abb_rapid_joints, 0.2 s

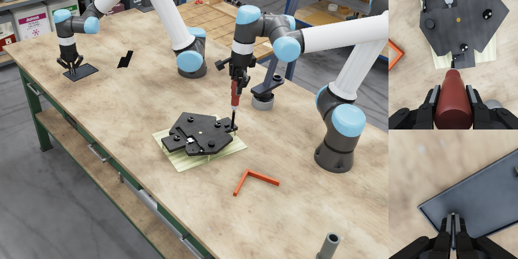R joints -48 28 106 132 89 -113, 553 -754 29, 1 3 -100, -91 42 0, 2. L joints 39 -13 115 104 92 17, 289 71 260, 4 0 -100, -37 -93 -2, 36. Camera 1241 849 1063, -53 -55 -64, -74 67 4
T_ROB_R: MoveAbsJ [-47.6,27.6,105.7,132.4,88.7,-112.9], vmax, fine, tool0;
T_ROB_R: g_MoveTo 1.9;
T_ROB_L: MoveAbsJ [39.0,-12.6,114.6,103.7,91.7,17.0], vmax, fine, tool0;
T_ROB_L: g_MoveTo 35.8;

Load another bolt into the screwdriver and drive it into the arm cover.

T_ROB_R: MoveAbsJ [-47.6,27.8,105.8,132.6,88.7,-112.9], vmax, fine, tool0;
T_ROB_R: g_MoveTo 2.4;
T_ROB_L: MoveAbsJ [39.0,-12.6,114.9,104.3,91.0,17.0], vmax, fine, tool0;
T_ROB_L: g_MoveTo 26.6;
